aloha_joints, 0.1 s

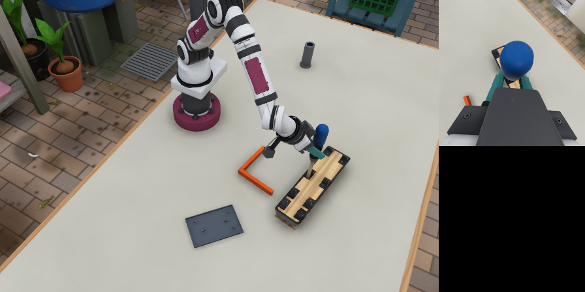R joints 31 32 101 37 61 -132, 457 -91 933, 43 48 -76, 75 -66 0, 29. Camera 539 -804 1764, -31 55 -78, 87 49 1
[0.532, 0.559, 1.766, 0.643, 1.064, -2.296, 0.37]

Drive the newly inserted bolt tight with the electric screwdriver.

[0.542, 0.568, 1.755, 0.638, 1.076, -2.304, 0.00]
